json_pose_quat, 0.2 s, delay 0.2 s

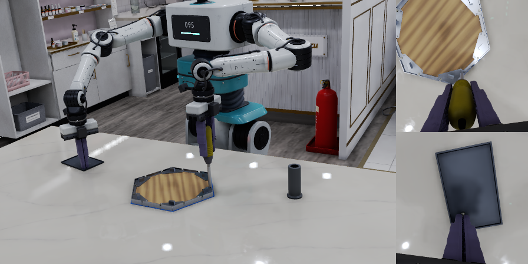R 582 -173 15, 0 0 -100, -96 27 0, 2. L 438 338 142, 0 0 -100, -98 -18 0, 34. Base. Camera 1464 1359 721, -66 -68 -34, -70 71 -7
{"right": {"position": [0.582, -0.173, 0.015], "rotation": [0.000, 0.603, -0.798, 0.001], "gripper": 0.002}, "left": {"position": [0.438, 0.338, 0.142], "rotation": [0.002, -0.768, 0.640, 0.001], "gripper": 0.034}, "base": [0.000, 0.000, 0.000]}

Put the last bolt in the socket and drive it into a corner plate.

{"right": {"position": [0.582, -0.173, 0.031], "rotation": [-0.015, 0.634, -0.773, -0.011], "gripper": 0.000}, "left": {"position": [0.438, 0.338, 0.138], "rotation": [0.002, -0.794, 0.608, 0.003], "gripper": 0.024}}
